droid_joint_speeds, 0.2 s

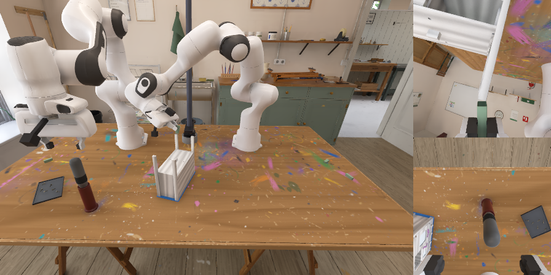R joints 4 2 0 121 0 58 5, 607 -316 303, 0 0 -100, 0 -100 0, 80. L joints 30 29 49 111 -45 108 0, 301 -33 228, 33 78 -53, -94 22 -25, 8. Camera 1107 109 591, -89 0 -45, -1 100 1

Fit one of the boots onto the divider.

[0.00, 0.00, 0.00, 0.00, 0.00, 0.00, 0.00, 0.00, 0.02, 0.03, -0.01, 0.00, -0.01, -0.01, 0.02, 1.00]
